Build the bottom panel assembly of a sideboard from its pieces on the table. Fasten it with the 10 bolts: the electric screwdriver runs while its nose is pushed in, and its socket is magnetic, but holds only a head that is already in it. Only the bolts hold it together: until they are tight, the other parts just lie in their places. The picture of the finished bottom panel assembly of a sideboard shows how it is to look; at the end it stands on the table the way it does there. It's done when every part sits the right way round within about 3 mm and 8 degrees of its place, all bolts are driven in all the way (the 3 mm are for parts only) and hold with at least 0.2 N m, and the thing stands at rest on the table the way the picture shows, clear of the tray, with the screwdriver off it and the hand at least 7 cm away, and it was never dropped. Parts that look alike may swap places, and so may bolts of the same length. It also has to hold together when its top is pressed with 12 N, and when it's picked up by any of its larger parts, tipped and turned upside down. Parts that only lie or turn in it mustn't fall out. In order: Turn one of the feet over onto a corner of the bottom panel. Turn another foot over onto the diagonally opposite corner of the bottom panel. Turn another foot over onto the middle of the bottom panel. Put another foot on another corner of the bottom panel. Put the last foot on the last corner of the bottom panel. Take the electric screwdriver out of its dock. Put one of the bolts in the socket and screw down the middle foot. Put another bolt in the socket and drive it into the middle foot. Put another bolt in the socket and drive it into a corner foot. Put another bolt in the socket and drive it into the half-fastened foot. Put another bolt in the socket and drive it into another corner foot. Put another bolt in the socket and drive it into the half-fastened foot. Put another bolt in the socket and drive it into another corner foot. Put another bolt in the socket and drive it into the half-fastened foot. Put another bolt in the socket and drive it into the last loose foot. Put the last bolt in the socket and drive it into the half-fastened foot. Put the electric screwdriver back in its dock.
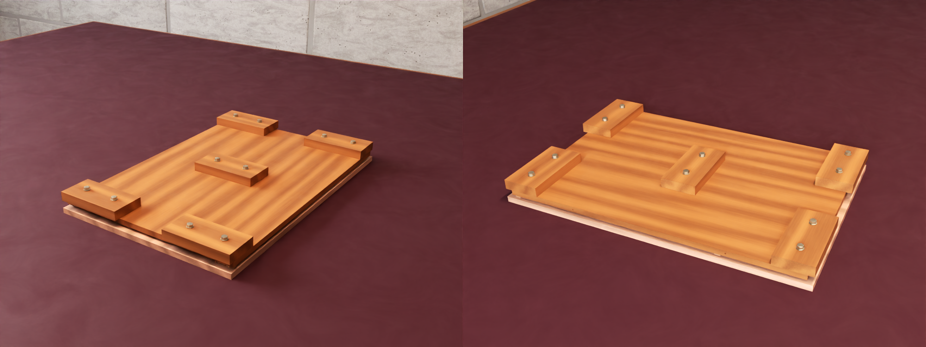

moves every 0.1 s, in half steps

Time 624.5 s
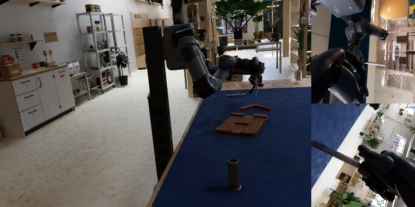C514 R640572625565527429573503568000t566596578i524537581m506531572r488527566e548568567 L650597674522520405570565530000t518459605i524448606m506456572r487460564e580575747

R436570451501508504500 L500522573514474525500r500500503
R437568453501508504500e436470467 L501522575514474525500
R442564460502508506500 L503520574513474523500
R449562466 L505518575513474523500
R460560473500504504500 L503518574513476523500
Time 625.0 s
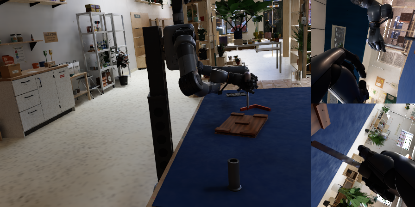C514 R624590613560530426577504564000t566596578i524537581m506531572r488527566e532561559 L651603694538538416544573553000t517463607i525444608m506456575r487460567e566575761

R471554481499504503500 L498518574513474523500
R483544489501504502500 L498518574513474523500e454484543
R492532497 L499518575513474523500
R500520500 L502518572513474523500
R502512499 L503518570513474523500
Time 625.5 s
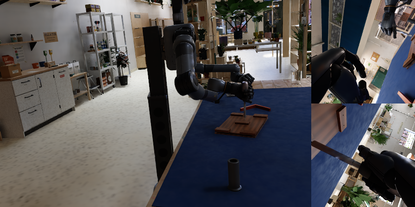C514 R620601610558530424578505562000t566596578i524537581m506531572r488527566e528561560 L651609714545557432513572568000t517463607i525444608m506456575r487460567e554571772

R503504501 L506516571514476525500e473472536
R501502502 L506514573514474525500
L504516573513474523500
L503516574513474523500e481466533
L505516575513474523500
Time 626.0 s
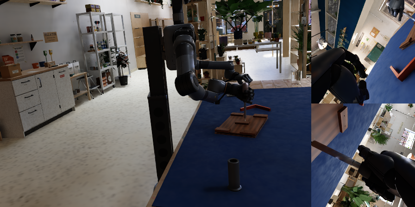C514 R620601611558531424578505562000t566596578i524537581m506531572r488527566e528561560 L652614734544575450480562576000t517463607i525444608m506456575r487460567e547563781

L506516577513476523500
L505518575514474525500
L504516573516474524500e498456533
L504520571515474522500
L504520573515474522500
